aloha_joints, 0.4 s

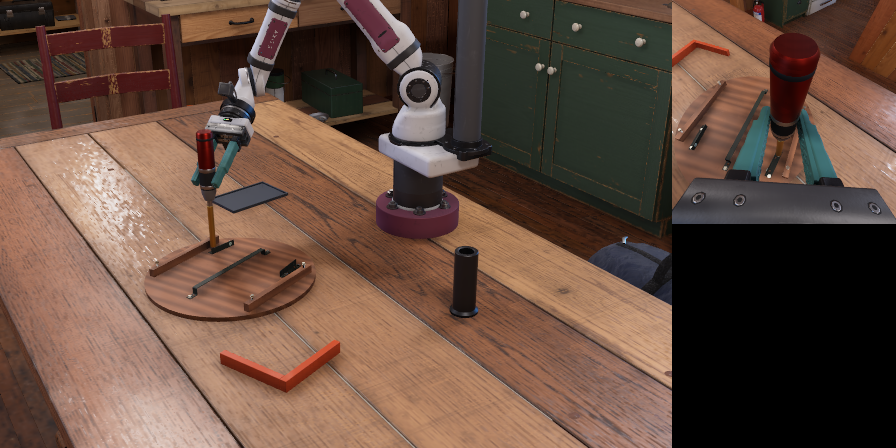R joints 38 32 122 68 65 13, 422 -77 919, 66 53 -54, 63 -78 0, 30. Camera 964 1347 1509, -45 -79 -41, -86 50 -2
[0.664, 0.560, 2.134, 1.188, 1.137, 0.227, 0.38]

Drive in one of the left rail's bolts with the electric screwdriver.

[0.668, 0.573, 2.137, 1.196, 1.139, 0.206, 0.00]
